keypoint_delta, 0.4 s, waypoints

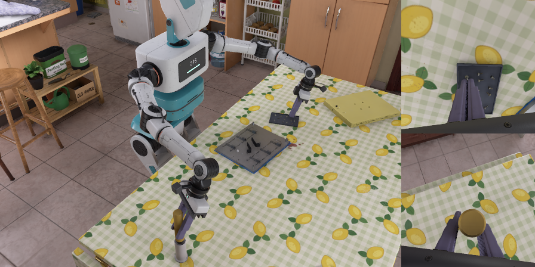R -91 1004 786, -37 92 -16, -41 0 91, 31. L 462 1124 1626, -25 97 3, -11 0 -99, 2. Base. Camera 1153, -1 61 79, 100 2 0

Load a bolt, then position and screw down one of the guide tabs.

R502465502487499526513500470 L489478497497498491498501482 B500500500
